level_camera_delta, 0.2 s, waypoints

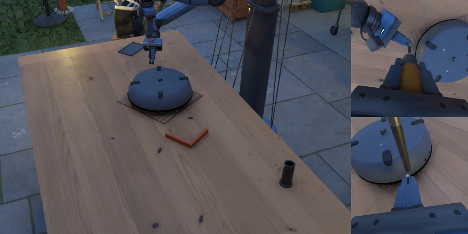R -130 999 1858, -5 54 -84, -100 0 6, 2. L -136 824 1842, 1 100 0, 39 -1 -92, 34. Base. Camera 1855, -1 59 81, 100 1 0

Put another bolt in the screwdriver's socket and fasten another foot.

R500500500500500500498 L500499500500500500488 B500500500
